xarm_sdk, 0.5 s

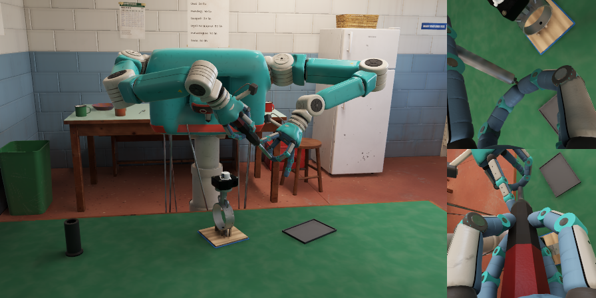R 447 89 343, -43 58 -69, 46 -51 -72, 21, tips 0 -17 122, 18 0 122, 0 18 123, -16 0 123. L 377 183 230, 33 -60 -73, -91 -42 -7, 0, tips 0 5 111, 85 0 118, 0 -5 111, -75 0 122. Base. Camera 1522 -62 587, -96 8 -27, 8 100 1
right.set_servo_cartesian([446.7, 88.8, 342.9, -133.6, -2.8, 39.0])
right.set_gripper_position(143)
right.move_thumb(0.0, -17.0, 122.5)
right.move_index(18.1, 0.0, 122.4)
right.move_middle(0.0, 17.6, 122.6)
right.move_ring(-16.2, 0.0, 122.7)
left.set_servo_cartesian([376.9, 183.2, 230.2, -174.5, -42.8, -69.0])
left.set_gripper_position(0)
left.move_thumb(0.0, 5.0, 111.1)
left.move_index(84.5, 0.0, 117.9)
left.move_middle(0.0, -5.4, 111.2)
left.move_ring(-75.4, 0.0, 122.0)
base.move(0.0, 0.0, 0.0)

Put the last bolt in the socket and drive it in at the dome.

right.set_servo_cartesian([445.5, 89.0, 343.3, -134.1, 6.9, 29.8])
right.set_gripper_position(42)
right.move_thumb(0.0, 1.0, 112.4)
right.move_index(-11.9, 6.0, 102.4)
right.move_middle(2.0, -13.5, 101.0)
right.move_ring(12.8, 6.0, 103.6)
left.set_servo_cartesian([376.9, 183.1, 230.6, -174.5, -42.8, -69.1])
left.move_thumb(0.0, -2.0, 106.0)
left.move_index(84.7, 0.0, 118.0)
left.move_middle(0.0, 8.6, 98.2)
left.move_ring(-75.6, 0.0, 121.8)
base.move(0.1, 0.0, 0.0)
